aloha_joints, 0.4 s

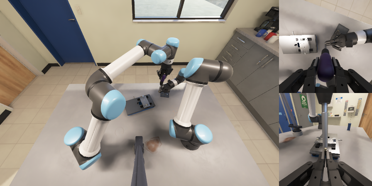R joints -15 35 100 56 46 8, 500 -226 867, -49 86 -14, 87 49 -1, 3. L joints 46 38 45 83 90 63, 490 -209 1070, 0 1 -100, 30 -96 -1, 34. Camera -86 -1 1616, 60 -1 -80, -1 -100 0
[0.794, 0.661, 0.778, 1.444, 1.570, 1.094, 0.40, -0.269, 0.605, 1.745, 0.983, 0.798, 0.146, 0.03]

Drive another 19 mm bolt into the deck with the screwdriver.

[0.793, 0.662, 0.780, 1.446, 1.570, 1.206, 0.29, -0.269, 0.600, 1.743, 0.973, 0.798, 0.144, 0.00]
